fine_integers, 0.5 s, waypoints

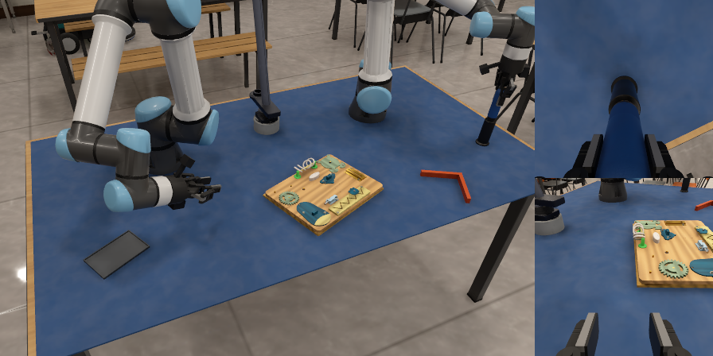R 402 -349 133, -32 86 -39, 94 34 0, 40. L 404 701 191, 0 0 -100, -87 50 0, 32. Camera 1337 -579 925, -71 31 -63, 40 92 1
40192,-34873,13343,-11849,-16888,-7748,4000,40421,70060,19108,-15712,27168,15,3237

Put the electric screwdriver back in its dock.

40190,-34871,13346,-11848,-16890,-7752,4000,40412,70045,19052,-15726,27196,-50,6055
